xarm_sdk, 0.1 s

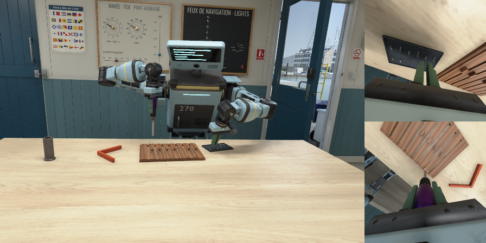R 410 -267 962, -1 -1 -100, 86 -50 0, 34. L 460 63 804, -35 -13 -93, 36 -93 -1, 8. Base. Camera 1620 -242 1194, -97 11 -23, 10 99 4
right.set_servo_cartesian([409.6, -267.4, 961.7, -179.9, 0.5, 59.9])
right.set_gripper_position(264)
left.set_servo_cartesian([460.5, 62.9, 803.8, -179.6, 22.3, 21.4])
left.set_gripper_position(62)
base.move(0.0, 0.0, 0.0)

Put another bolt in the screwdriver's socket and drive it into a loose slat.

right.set_servo_cartesian([409.4, -267.4, 962.4, -179.9, 0.5, 59.8])
right.set_gripper_position(0)
left.set_servo_cartesian([461.4, 63.1, 800.6, -179.6, 22.4, 20.8])
left.set_gripper_position(70)
base.move(0.1, 0.0, 0.0)
